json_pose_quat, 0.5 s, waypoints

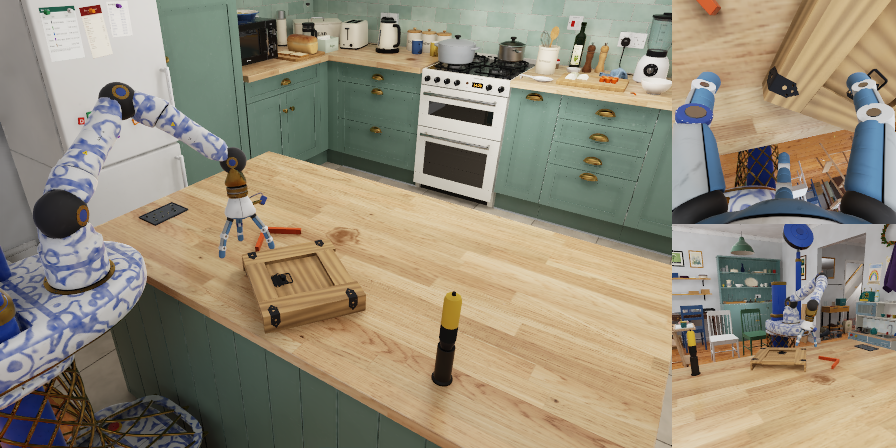R 469 -147 95, -13 -18 -97, -55 -80 22, 142, tips 0 -82 147, 71 41 147, -71 41 147. Base. Camera -387 -1095 868, 71 51 -49, 58 -81 0
{"arm": {"position": [0.469, -0.147, 0.095], "rotation": [0.107, 0.949, -0.296, -0.034], "gripper": 0.142, "thumb": [0.000, -0.082, 0.147], "index": [0.071, 0.041, 0.147], "middle": [-0.071, 0.041, 0.147]}, "base": [0.000, 0.000, 0.000]}

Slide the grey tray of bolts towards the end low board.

{"arm": {"position": [0.469, -0.145, 0.096], "rotation": [0.108, 0.949, -0.296, -0.033]}, "base": [0.000, 0.045, -0.003]}
